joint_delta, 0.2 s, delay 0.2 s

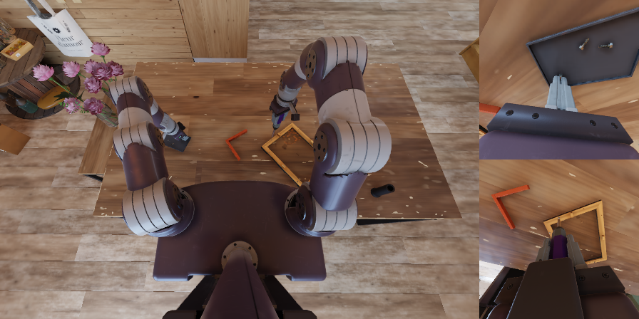R joints -2 30 39 79 1 32 -29, 476 -170 211, 0 1 -100, 50 -87 -1, 31. L joints 20 86 -6 87 -121 -16 53, 490 293 18, 16 -19 -97, 76 66 0, 2. Torso joints 821. Base. Head 0 68. Camera 1 0 912, 37 0 -93, 0 -100 0

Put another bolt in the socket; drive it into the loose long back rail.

R509487506513529495481469 L499487500512496499500499 B500500500
